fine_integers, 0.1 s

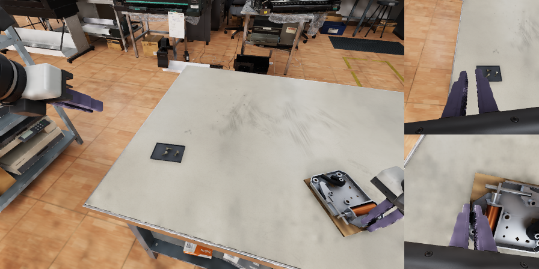R 372 -430 796, 0 0 -100, 94 33 0, 8. L 514 277 1049, 65 -18 -74, -5 -98 20, 15. Base. Camera 151 4 1326, 71 3 -70, 4 -100 0
37191,-43044,79602,18197,25568,-13,810,51424,27721,104857,27589,358,10176,1535,0,0,0

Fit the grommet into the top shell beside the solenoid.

37105,-43150,79053,18241,25622,-81,0,51471,27656,104868,27597,355,10170,1535,7,6,6
